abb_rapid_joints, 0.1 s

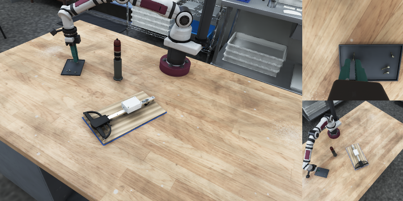R joints 58 68 50 -21 77 163, 283 -458 788, -2 5 -100, 89 46 0, 10. Camera 1030 378 1448, -68 -33 -66, -50 86 8
MoveAbsJ [58.4,68.0,49.7,-21.4,77.1,162.6], vmax, fine, tool0;
g_MoveTo 10.1;

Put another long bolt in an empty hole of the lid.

MoveAbsJ [58.4,68.2,49.6,-21.4,77.0,162.7], vmax, fine, tool0;
